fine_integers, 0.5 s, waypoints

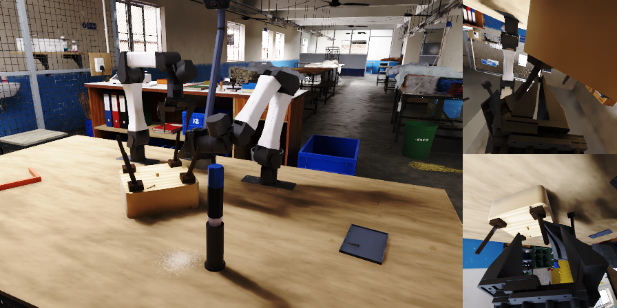R 178 -22 954, 41 26 -87, -62 78 -5, 74. L 242 36 879, -7 -99 -13, 100 -7 -3, 6. Camera 1135 604 1220, -88 -37 -30, -39 92 2
17811,-2189,95401,-8860,24903,1572,7439,24170,3559,87874,13472,12862,-12183,575

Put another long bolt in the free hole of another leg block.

17812,-2190,95401,-8837,24908,1590,7439,24167,3554,87878,13460,12863,-12176,0
